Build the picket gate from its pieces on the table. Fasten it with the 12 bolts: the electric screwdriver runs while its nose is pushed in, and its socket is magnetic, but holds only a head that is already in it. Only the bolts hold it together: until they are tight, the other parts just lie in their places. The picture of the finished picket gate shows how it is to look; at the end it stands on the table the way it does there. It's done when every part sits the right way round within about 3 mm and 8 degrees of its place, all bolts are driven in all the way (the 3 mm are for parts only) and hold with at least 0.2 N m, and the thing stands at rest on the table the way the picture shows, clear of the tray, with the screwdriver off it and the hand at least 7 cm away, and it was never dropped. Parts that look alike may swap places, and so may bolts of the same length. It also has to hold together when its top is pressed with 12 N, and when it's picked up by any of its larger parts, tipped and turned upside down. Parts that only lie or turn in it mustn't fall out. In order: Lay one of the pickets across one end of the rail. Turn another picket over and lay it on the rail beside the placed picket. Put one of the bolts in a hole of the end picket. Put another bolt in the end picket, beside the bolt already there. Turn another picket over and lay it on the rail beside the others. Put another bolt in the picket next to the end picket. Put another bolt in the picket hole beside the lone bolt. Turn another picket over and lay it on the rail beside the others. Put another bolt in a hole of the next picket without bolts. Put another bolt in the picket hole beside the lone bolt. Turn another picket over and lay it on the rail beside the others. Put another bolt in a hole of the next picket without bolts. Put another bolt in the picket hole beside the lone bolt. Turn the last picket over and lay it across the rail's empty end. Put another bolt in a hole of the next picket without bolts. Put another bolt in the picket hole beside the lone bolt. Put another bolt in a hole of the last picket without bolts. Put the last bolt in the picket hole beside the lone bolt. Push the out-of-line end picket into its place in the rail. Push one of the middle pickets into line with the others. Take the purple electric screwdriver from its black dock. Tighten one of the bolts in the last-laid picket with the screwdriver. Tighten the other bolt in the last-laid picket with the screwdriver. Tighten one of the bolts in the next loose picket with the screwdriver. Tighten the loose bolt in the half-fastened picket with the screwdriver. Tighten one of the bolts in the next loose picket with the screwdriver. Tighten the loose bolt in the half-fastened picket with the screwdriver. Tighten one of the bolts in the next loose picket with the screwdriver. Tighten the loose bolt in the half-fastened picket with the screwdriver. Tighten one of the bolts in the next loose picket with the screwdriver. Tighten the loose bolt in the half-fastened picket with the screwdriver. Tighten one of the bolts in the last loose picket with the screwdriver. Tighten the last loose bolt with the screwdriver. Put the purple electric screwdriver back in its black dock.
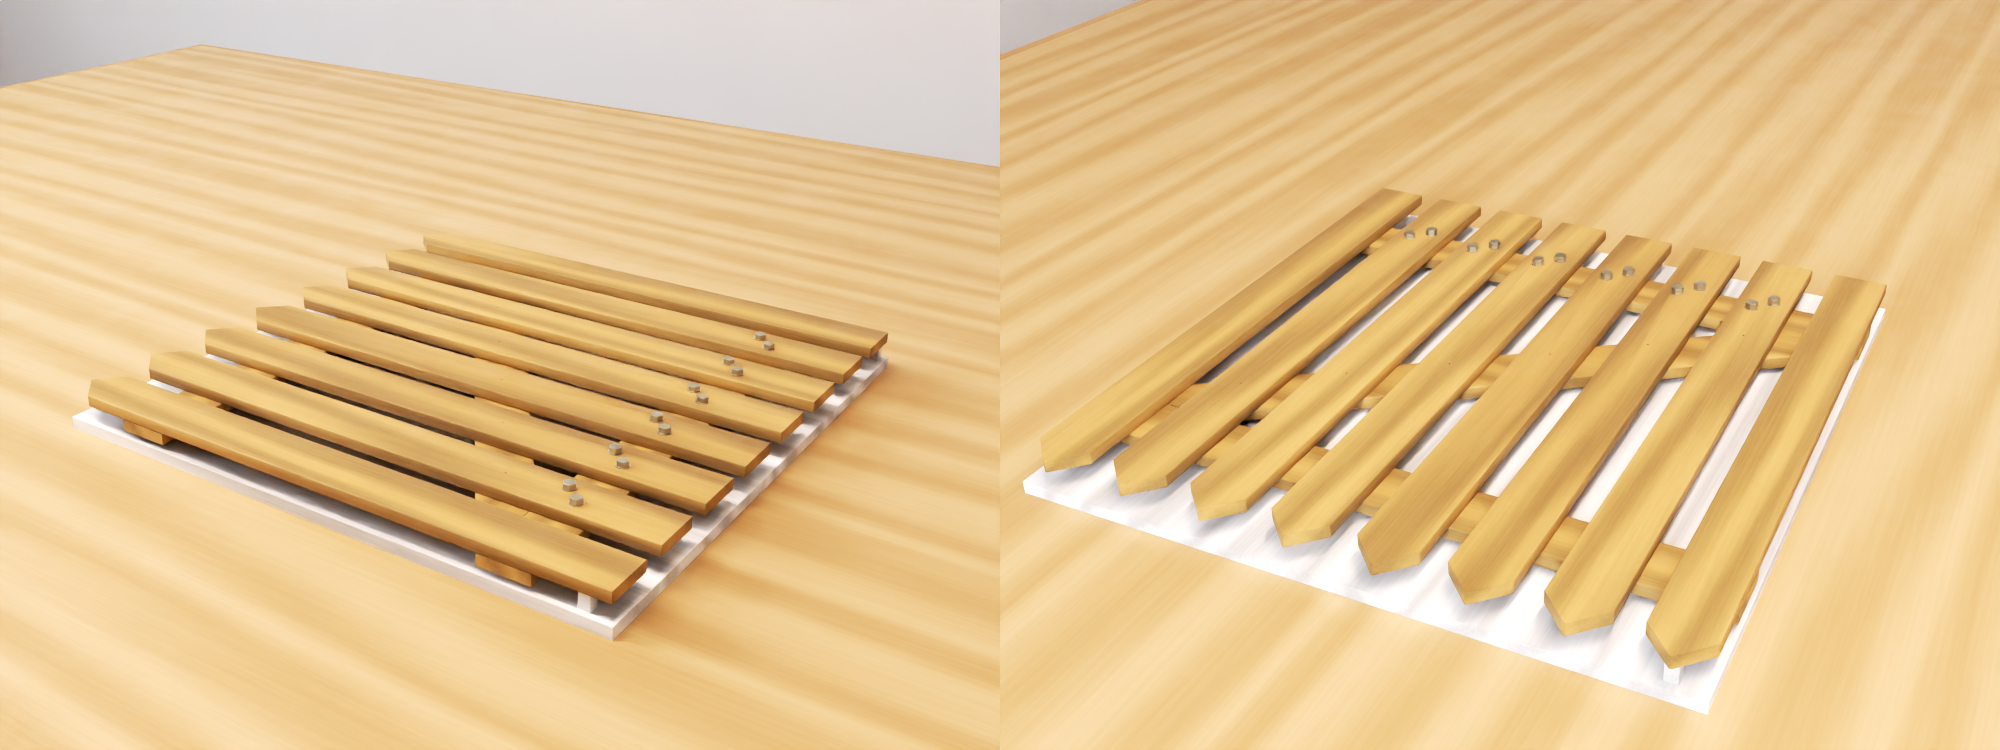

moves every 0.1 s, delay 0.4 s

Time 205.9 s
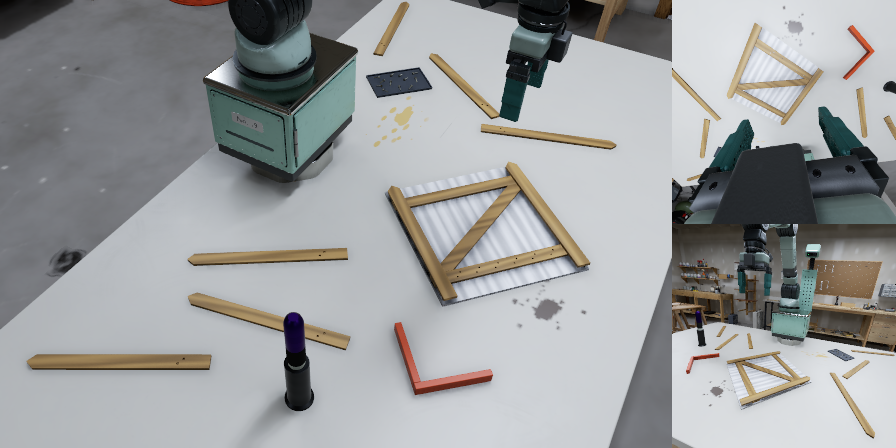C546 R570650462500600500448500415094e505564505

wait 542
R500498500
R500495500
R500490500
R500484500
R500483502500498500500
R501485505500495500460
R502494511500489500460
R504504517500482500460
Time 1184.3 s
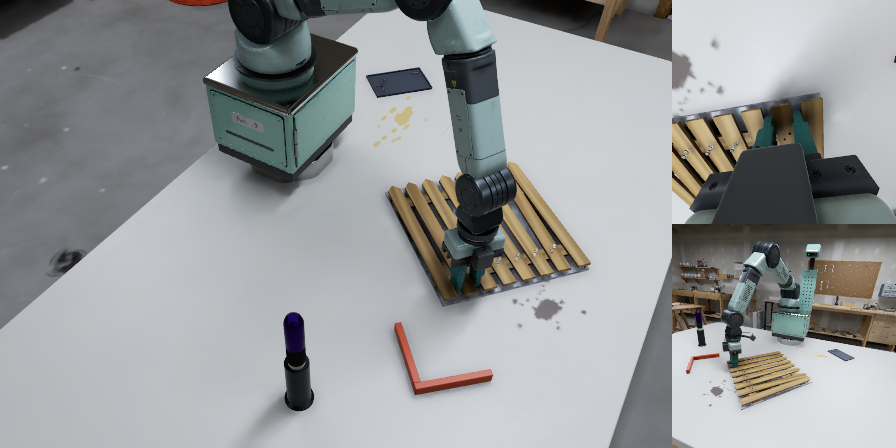C546 R557735439500600499404500471026e533608477

hold
hold
hold
hold
hold
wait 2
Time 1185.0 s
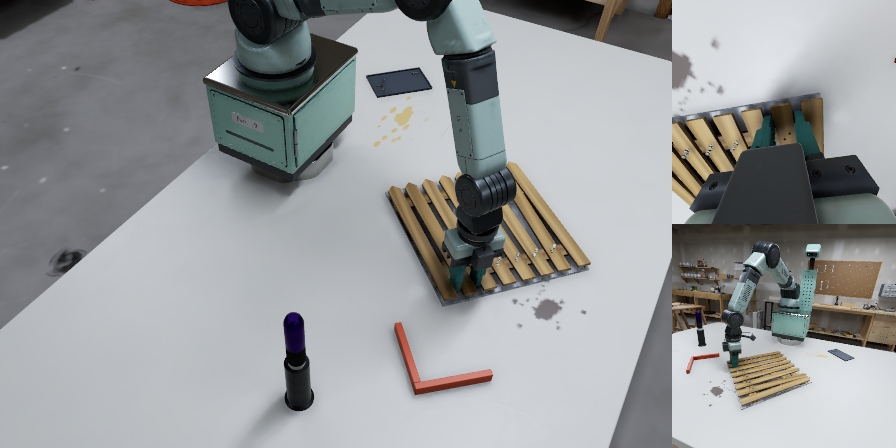C546 R557735439500600499404500471030e533608477

hold
hold
hold
hold
hold
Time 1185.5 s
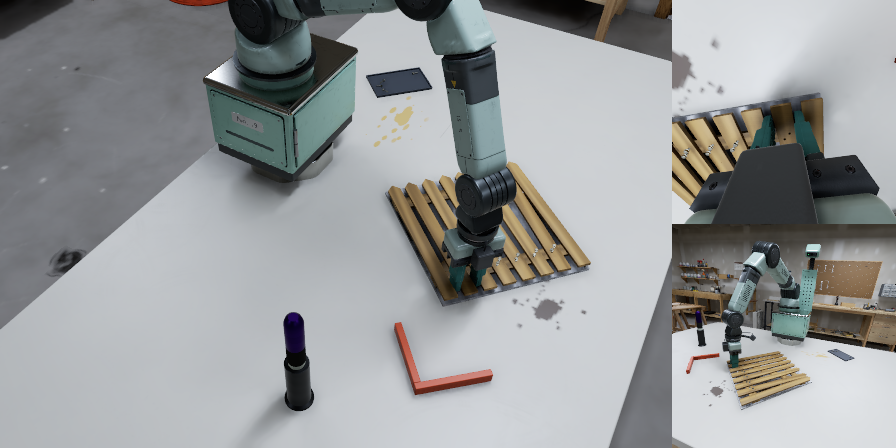C546 R557735439500600499404500471030e533608477

hold
hold
hold
hold
hold
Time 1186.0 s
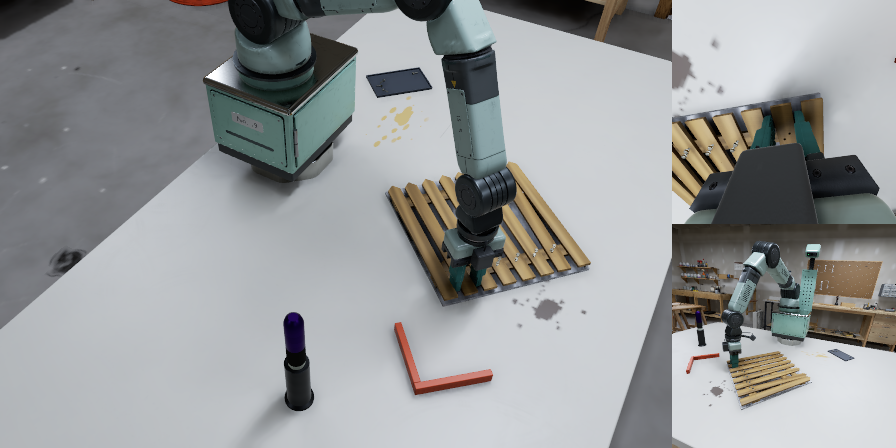C546 R557735439500600499404500471030e533608477

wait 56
R500499500
R499497500
R499493500
R500490500
R501487504500499500500
R503486510500497500497
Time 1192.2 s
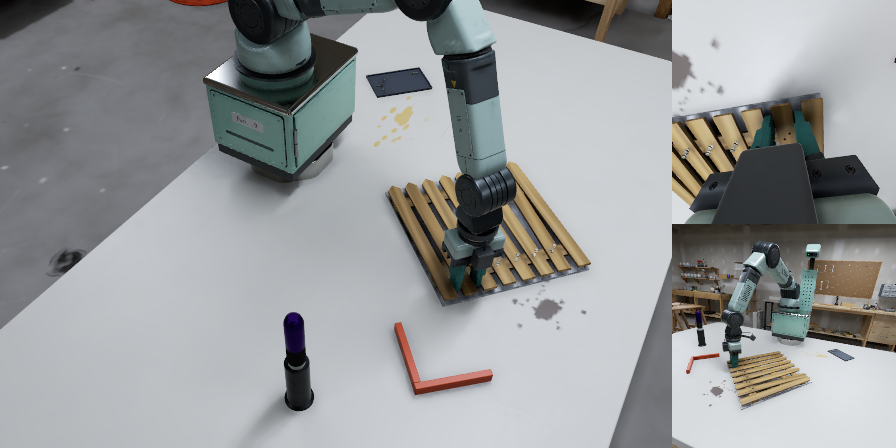C546 R557735439500600499404500471030e533607477

R507488521500494500500
R512490532500492501500
R514493541500490501500
R515495547501488500500
R513497550501486500500
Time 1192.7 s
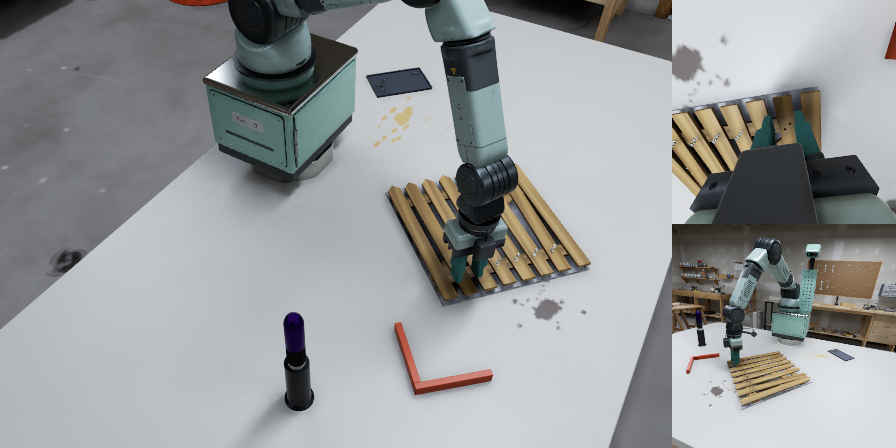C546 R558729442501600498405500468030e533601481

R512496549500486500497
R510497550500486500500
R507497549501486500497
R505497551501486500500
R505497552501486500497
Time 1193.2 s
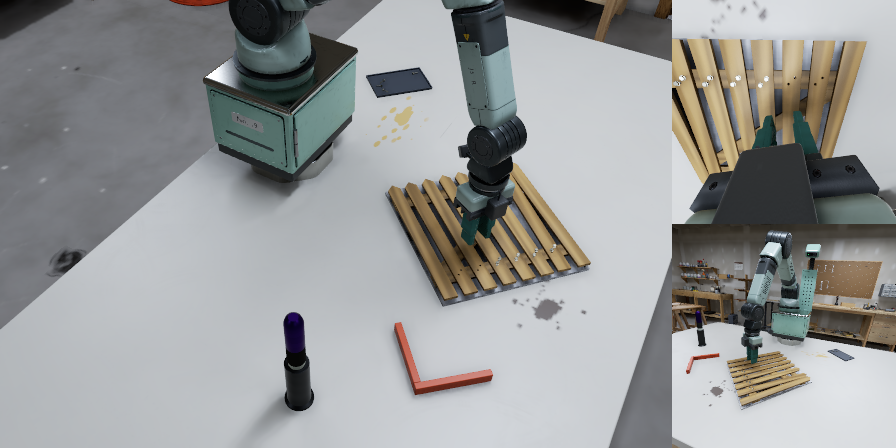C546 R565726466500600499414500449024e537595495

R503498552500485500500
R499498552500485500497
R498498553501484500500
R497499552501484500497
R495501553500483500500
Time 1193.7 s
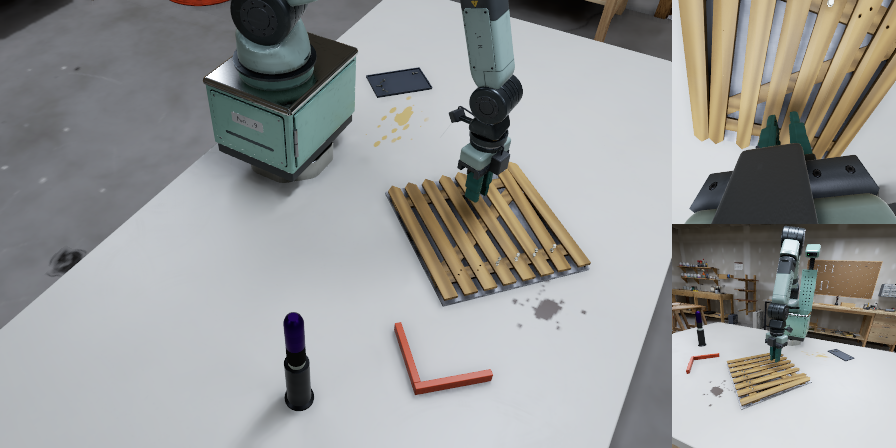C546 R568725490501600500428500430018e539591507

R494501553500483500500
R492501553501483500500
R491500554501482500500
R489500555500482500500
R488500552500482500503
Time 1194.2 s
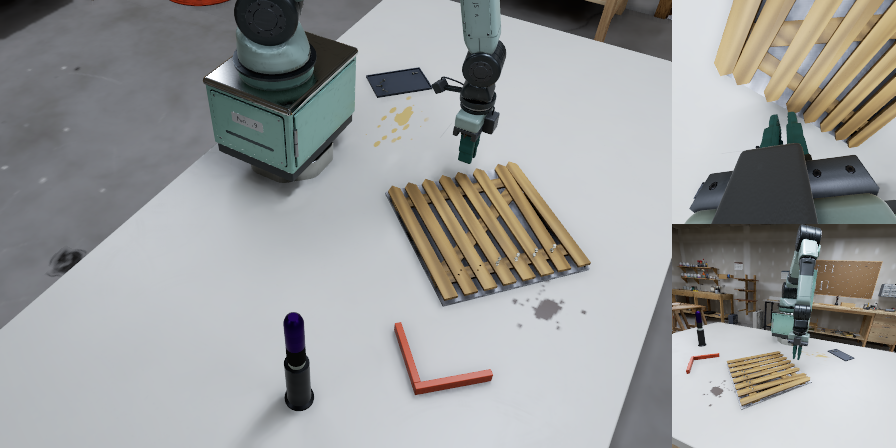C546 R566724521501600500455500411012e541588528

R486500551500482500500
R486499549500482500497
R484500549500482501500
R482501550500482501500
R481503548500482500500
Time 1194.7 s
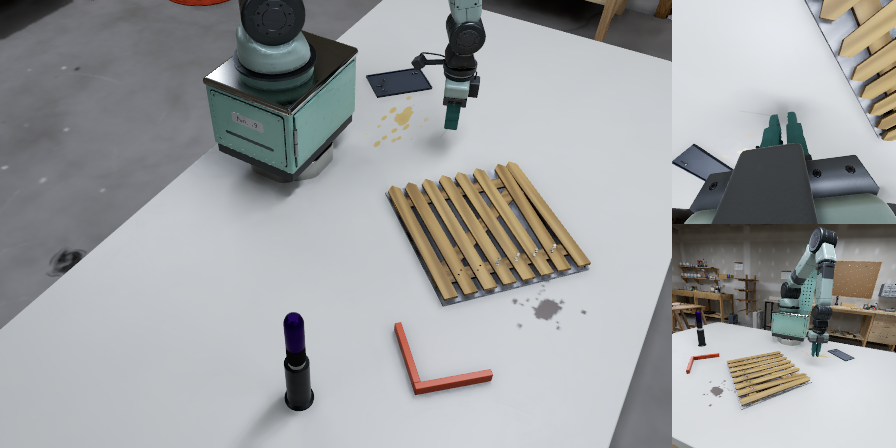C546 R561724549501600501486501401015e538587548

R481504547500482500507
R480504548500482500500
R479504547500483500500
R475504548501482500500
R473504545500483500500
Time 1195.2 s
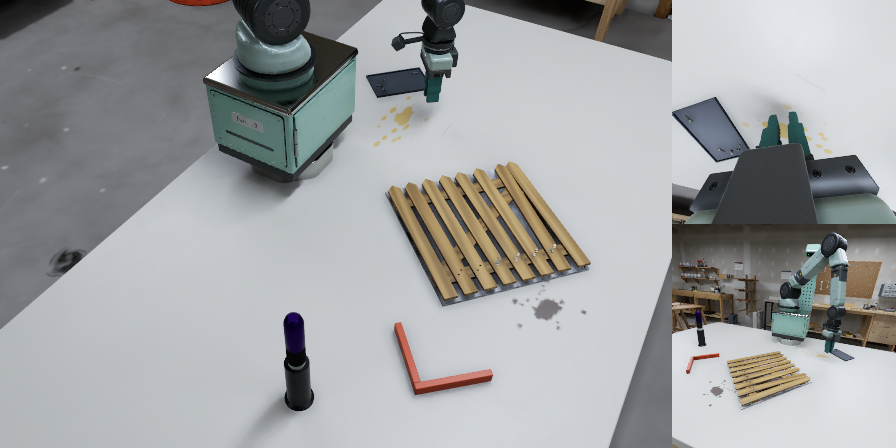C546 R553725572500600500516500401015e532588563

R472505542500484500500
R475506534500486500500
R480508526500489500500
R487510516500493500503
R493510509
